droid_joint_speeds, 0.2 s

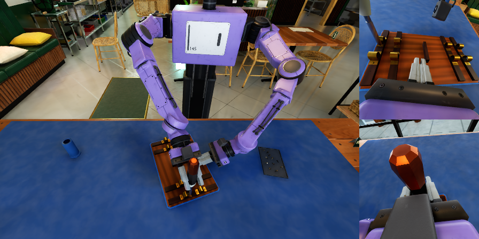R joints 98 7 38 67 -4 21 -52, 735 -25 129, 79 37 -49, 42 -91 -1, 35. L joints 75 24 61 65 21 -31 70, 588 -5 30, 22 -85 -47, -97 -26 0, 4. Torso joints 763. Base. Camera 989 -58 634, -74 -5 -68, -9 100 2

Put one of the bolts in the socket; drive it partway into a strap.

[0.01, 0.01, 0.00, 0.03, -0.01, 0.02, 0.00, 0.72, 0.01, 0.01, 0.00, 0.03, 0.00, 0.02, -0.01, 0.92, 0.000, 0.000, 0.000, 0.00]
